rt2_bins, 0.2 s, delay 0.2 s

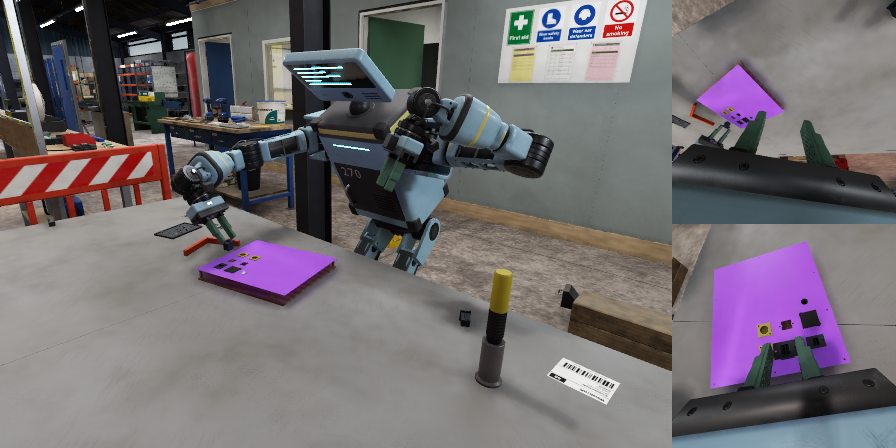R 647 -48 102, -19 64 -74, 96 27 -2, 32. L 422 359 293, 36 -22 -91, 52 86 0, 49. Base. Camera 1199 979 523, -66 -68 -32, -72 70 0

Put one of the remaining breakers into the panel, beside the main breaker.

0 128 129 122 128 128 128 255 128 128 128 128 128 128 141 128 128 128
